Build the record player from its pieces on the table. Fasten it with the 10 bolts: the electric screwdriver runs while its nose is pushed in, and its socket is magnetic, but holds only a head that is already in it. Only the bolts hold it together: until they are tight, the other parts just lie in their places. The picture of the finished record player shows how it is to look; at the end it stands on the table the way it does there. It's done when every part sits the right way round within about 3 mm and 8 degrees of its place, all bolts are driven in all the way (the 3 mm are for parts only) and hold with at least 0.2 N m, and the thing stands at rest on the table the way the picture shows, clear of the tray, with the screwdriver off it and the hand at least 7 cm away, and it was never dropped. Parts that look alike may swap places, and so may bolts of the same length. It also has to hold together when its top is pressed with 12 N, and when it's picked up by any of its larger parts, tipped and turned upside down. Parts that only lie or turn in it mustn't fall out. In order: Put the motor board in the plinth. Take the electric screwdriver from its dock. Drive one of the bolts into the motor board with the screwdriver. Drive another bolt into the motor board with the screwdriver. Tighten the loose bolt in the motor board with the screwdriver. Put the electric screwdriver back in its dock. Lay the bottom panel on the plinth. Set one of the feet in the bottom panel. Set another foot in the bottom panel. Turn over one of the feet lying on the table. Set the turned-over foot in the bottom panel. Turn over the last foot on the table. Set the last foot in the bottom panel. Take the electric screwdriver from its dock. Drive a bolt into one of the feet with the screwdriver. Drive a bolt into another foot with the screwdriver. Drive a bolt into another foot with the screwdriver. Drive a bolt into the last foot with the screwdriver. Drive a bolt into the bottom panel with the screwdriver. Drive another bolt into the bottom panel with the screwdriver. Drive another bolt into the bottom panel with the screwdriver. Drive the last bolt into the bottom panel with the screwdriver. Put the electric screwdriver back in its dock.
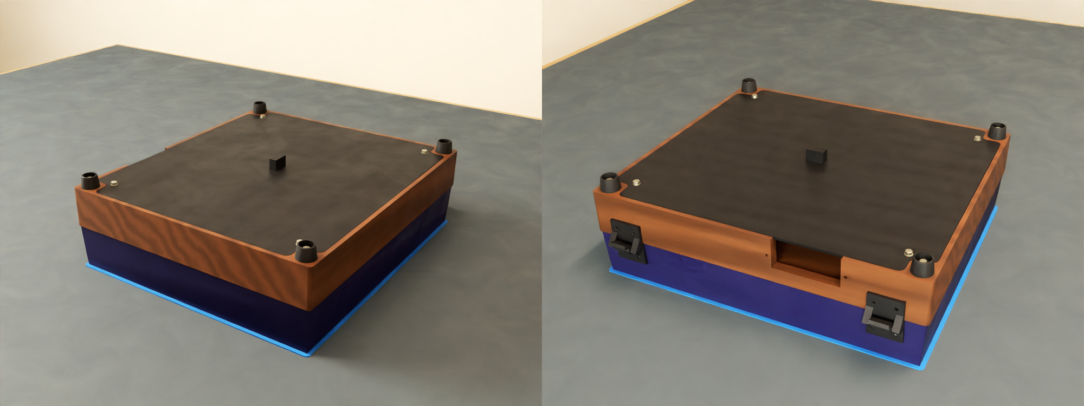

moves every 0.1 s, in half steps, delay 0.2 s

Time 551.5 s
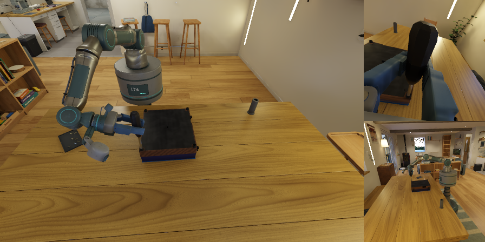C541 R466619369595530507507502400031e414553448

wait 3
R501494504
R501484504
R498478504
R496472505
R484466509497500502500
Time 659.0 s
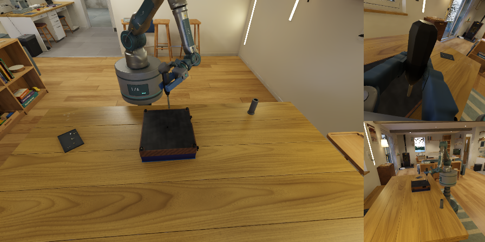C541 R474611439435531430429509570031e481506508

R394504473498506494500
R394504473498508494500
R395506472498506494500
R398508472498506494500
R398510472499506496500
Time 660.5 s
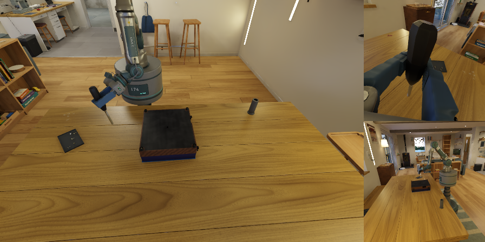C541 R392622414430541442445519581031e433505479

R400518468502508493500
R399520467502508493500
R397520468502506493500
R399522467502506493500
R404522467502506493500
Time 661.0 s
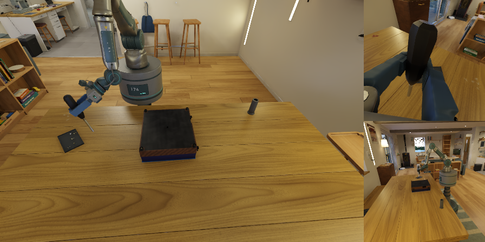C541 R369627406428546448451520585031e419509475

R414524470501506494500
R433520478502506496500
R455514487
R476504491500502497500
hold
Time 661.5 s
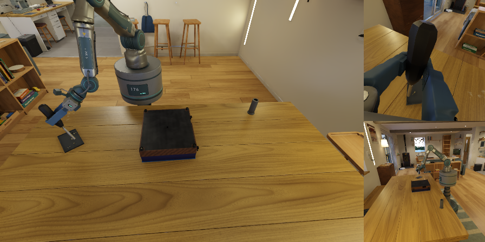C541 R345635398428551453457520588031e403517470

hold
R502496503
hold
hold
hold
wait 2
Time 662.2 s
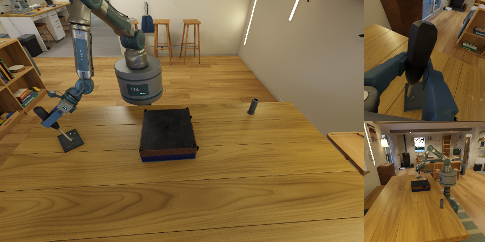C541 R343636398428552454457520588031e402518470

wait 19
R501498504
R502504509
R501514517498502501500
R499522521
R499524518498502501500
R500520513
R502512509
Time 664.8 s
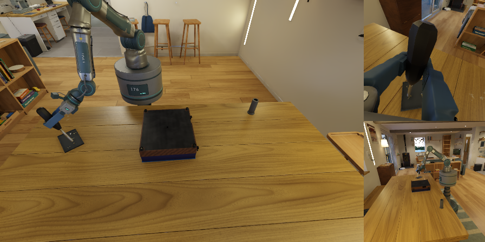C541 R342641401428551454458520589031e401521468

R502508506
R501502504
hold
hold
hold
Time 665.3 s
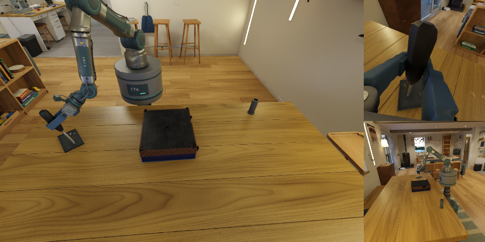C541 R342644402427551454458520589031e400522466

hold
R503496500
hold
R503496500
R503496500
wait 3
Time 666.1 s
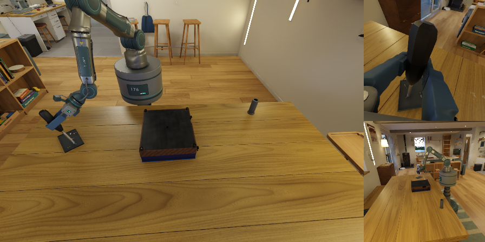C541 R342644401427551454458520589031e400523466

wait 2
R501498502
hold
R501500502
R502498503
R502500503
R502496503
hold
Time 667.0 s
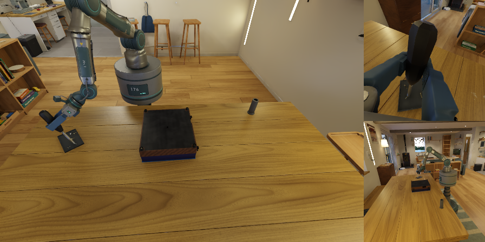C541 R342644401427551454459520589031e400523466

hold
hold
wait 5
R501498504501504502500
R497498510501508502500
R494498515501516502500
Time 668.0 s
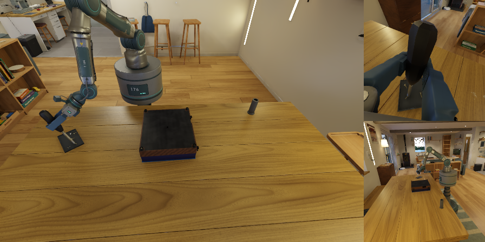C541 R342644401427552455459520589031e400523466

R490498523501524502500
R488498527501530502500
R489496529501532502500
R492496526500534503500
R495498524500534503500
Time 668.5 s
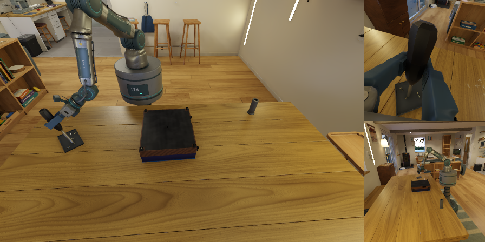C541 R339644406420552469476520595031e402524465

R497498522501534502500
R499498521501534502500
R502496519501532502500
R505496516500532503500
R507496512501534504500
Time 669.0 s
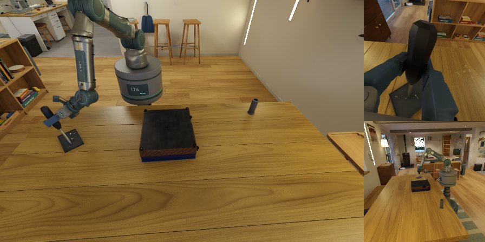C541 R338644412415553497509520598031e405528461

R510498510501534502500
R513496507501532502500
R515496506501532502500
R518496501502532503500
R520496497502534503500
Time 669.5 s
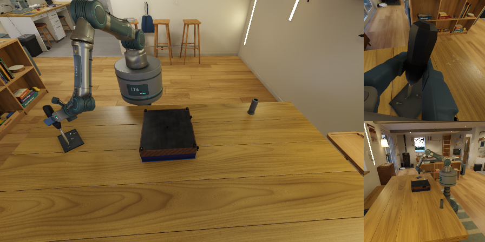C541 R341644414417552522537519591031e406535457

R524496495502534503500
R524496492504532502500
R524496489504532502500
R526496488504532502500
R526496485504530502500
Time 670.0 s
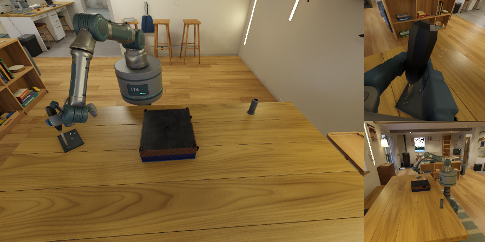C541 R347644412428550547562518576031e407547451

R522496483504524502500
R513496485504516502500
R505498486501508502500
R499498488501504502500
R498496491
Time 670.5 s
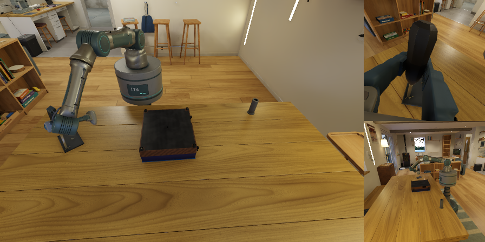C541 R351643408438549561575516564031e407560447

R500496493
R504496492
hold
R502496496
hold
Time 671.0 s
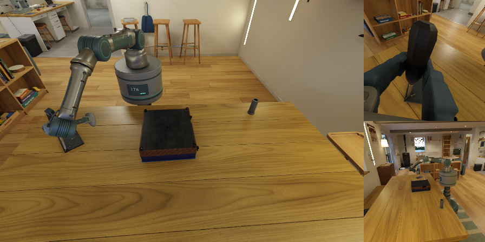C541 R352643405438548562576515563031e407565446

hold
hold
hold
hold
hold
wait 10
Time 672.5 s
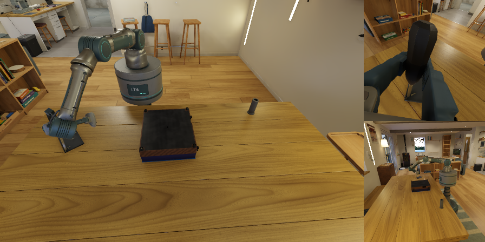C541 R352643405438548562576515563031e407565446

hold
R498496504
R496496505
R496496508
R495494506
R495494504
R497496500
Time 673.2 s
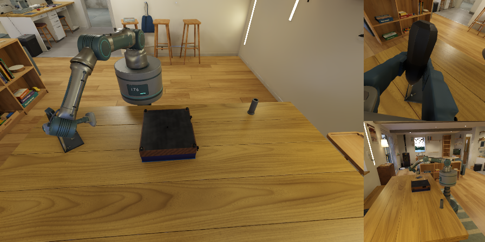C541 R351643406438549562576516563031e406563447

hold
R503496498
hold
R506498498
hold
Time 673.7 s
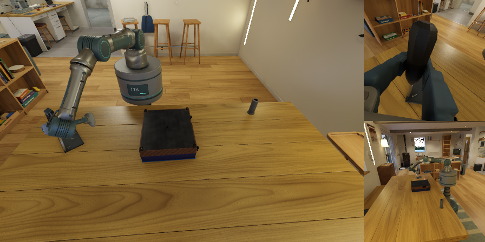C541 R351643405438548562576516563031e406565446

hold
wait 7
R502496503
hold
R502492503
R504486505
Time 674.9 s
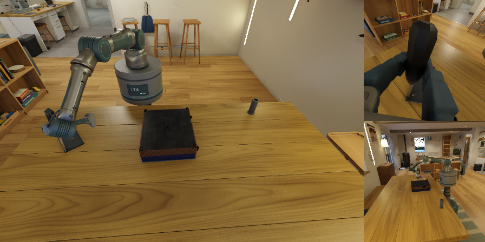C541 R351643405438548562576516563031e407565446

R503484510499502498500
R505484516498506494500
R505482526499514488500
R504480535499520483500
R503480543500524477500
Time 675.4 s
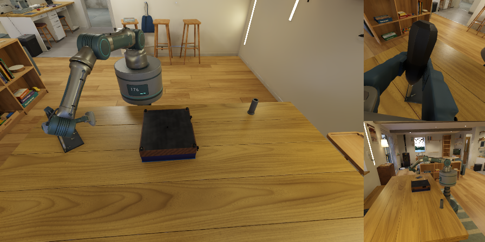C541 R352641407441550563578514561031e405561447

R502480546498526474500
R503484543497526472500
R500488540497528472500
R498494537497528472500
R496496534494526472500
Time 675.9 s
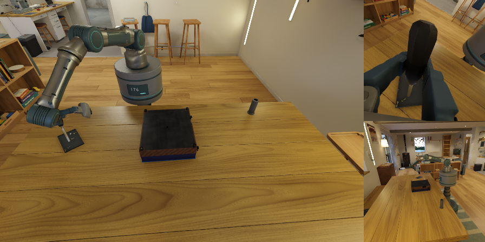C541 R352638417468561572590496543031e396554451

R496498531492526473500
R497500530492526473500
R498506527492526473500
R495512524489526473500
R495516519489526473500
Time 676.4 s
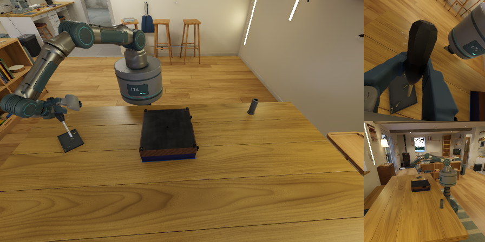C541 R351639424501569573594475522031e384553457

R495518516488524474500
R494520512488524474500
R496522508485524474500
R494528505483524475500
R494530499483524475500
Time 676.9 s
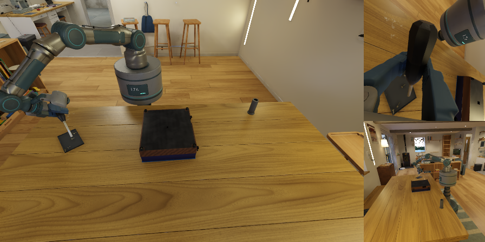C541 R349643428530571563589456507031e374556461

R495536496483524475500
R497538492482524476500
R497540487483522481500
R498538484484520482500
R497532487487514487500
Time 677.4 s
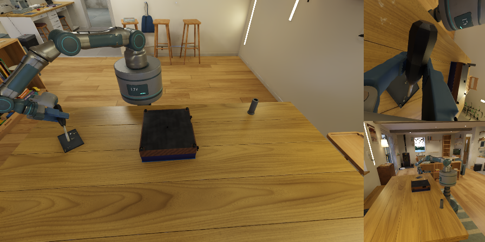C541 R348654427561568541576435496031e361568467

R498524491491510492500
R501512494
R503504500
hold
hold
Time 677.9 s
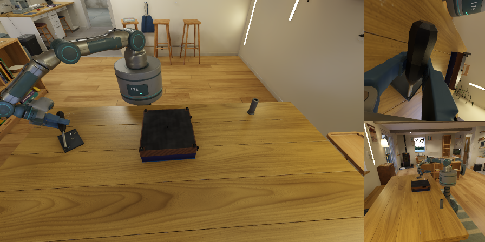C541 R347661424570565530569428495031e358577469

hold
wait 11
R501496502
R502496499
R501496494
R502496493501498502500
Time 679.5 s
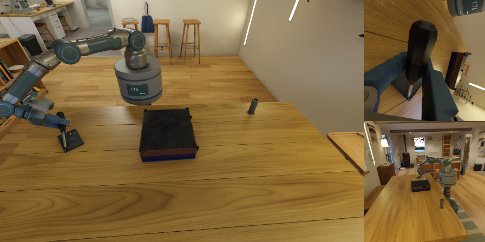C541 R347661423570565530569428495031e358577468

R504496492
R505496494
R506494495
R508496497
hold
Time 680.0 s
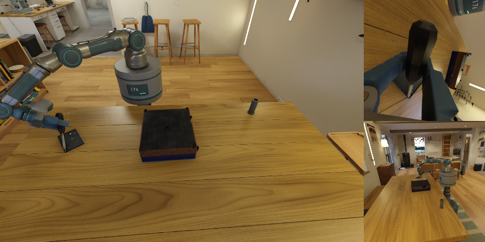C541 R347661421569565531569428496031e359581468

R504496502
R504496502
hold
hold
hold
R502496503500500503500
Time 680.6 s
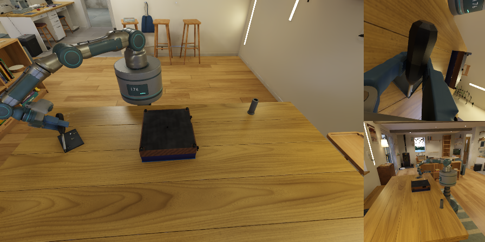C541 R348661420569565531569428496031e359581467

R502500503494494512500
R501504502489488526500
R500504503486484534500
R498506501484484535500
R497506502484482535500
R496504501484482535500
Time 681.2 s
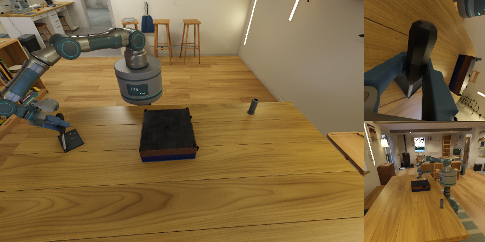C541 R347663421555578530580441507031e363562466

R494504499484482535500
R494504499483482533500
R494504499483482533500
R494502499486484534500
R493500498486484534500
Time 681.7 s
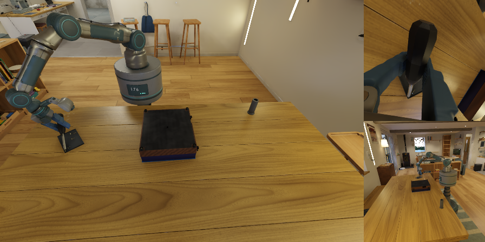C541 R346665421525594523591469526031e372543467

R493500498486482534500
R492502496484482535500
R492500496484482535500
R492500496486482534500
R492498496486482534500
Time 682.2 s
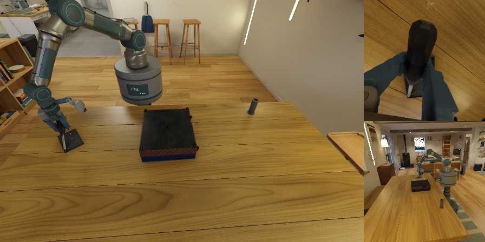C541 R343667420494599510591502541031e381531469

R492498496487484535500
R494498495487484533500
R499498496491488522500
hold
hold
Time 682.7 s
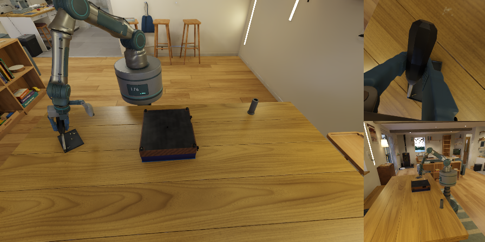C541 R341668419466594495580532551031e386527469

hold
hold
hold
R506496501504502495500
R507496502509508483500
R511494504515512471500
